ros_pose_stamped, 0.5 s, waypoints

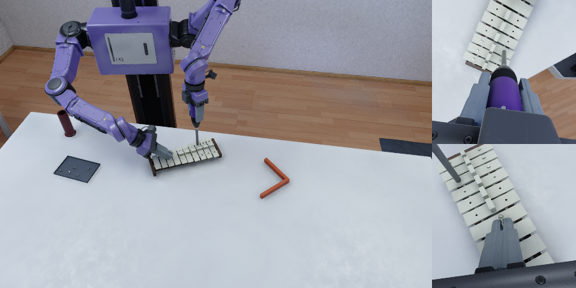R 557 167 48, 0 75 -67, 100 0 1, 2. L 488 277 188, 2 -2 -100, -82 -58 0, 37. Base. Camera 1466 341 1040, -70 1 -72, 2 100 -1
right_pose: {position: {x: 0.5569, y: 0.1674, z: 0.0482}, orientation: {x: -0.644, y: -0.647, z: -0.291, w: 0.287}}
right_gripper: {position: 0.0016}
left_pose: {position: {x: 0.4879, y: 0.2772, z: 0.1881}, orientation: {x: 0.887, y: -0.461, z: 0.015, w: 0.006}}
left_gripper: {position: 0.0372}
base: {forward: 0.0000, left: 0.0000, turn_left: 0.000}

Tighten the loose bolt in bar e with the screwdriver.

right_pose: {position: {x: 0.5570, y: 0.1678, z: 0.0441}, orientation: {x: -0.645, y: -0.647, z: -0.289, w: 0.285}}
right_gripper: {position: 0.0000}
left_pose: {position: {x: 0.4901, y: 0.2767, z: 0.1890}, orientation: {x: 0.889, y: -0.458, z: 0.007, w: 0.005}}
left_gripper: {position: 0.0272}
